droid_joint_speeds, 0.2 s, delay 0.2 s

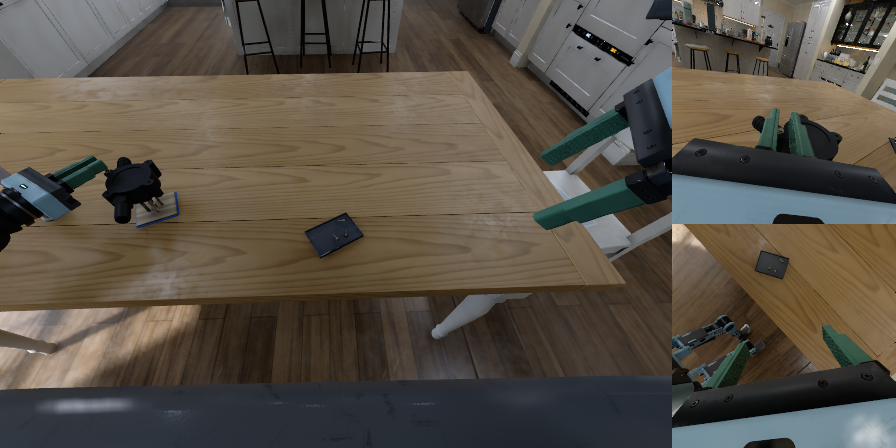R joints 119 71 -57 129 -71 89 2, 404 -251 1048, 22 37 -91, 87 -50 0, 102. L joints 43 60 -9 78 -33 35 -88, 621 491 899, 87 -49 -5, -50 -87 0, 15. Torso joints 361. Base. Head -1 54. Camera 203 -1 1252, 59 -1 -81, -2 -100 0

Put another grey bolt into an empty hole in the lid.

[0.00, 0.00, 0.00, 0.00, 0.00, 0.00, 0.00, 0.07, 0.11, 0.15, -0.19, 0.08, -0.06, 0.06, 0.19, 0.86, 0.000, 0.000, 0.000, 0.00, 0.00, 0.00]
